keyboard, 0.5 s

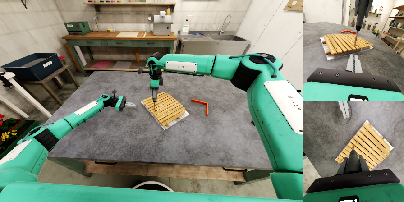R 22 414 499, 0 100 0, 12 0 99, 34. L -127 539 514, 98 19 -5, -5 0 -100, 2. Base. Camera 599, 0 69 72, 100 0 0

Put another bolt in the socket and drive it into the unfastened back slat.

R> x10 L> x2
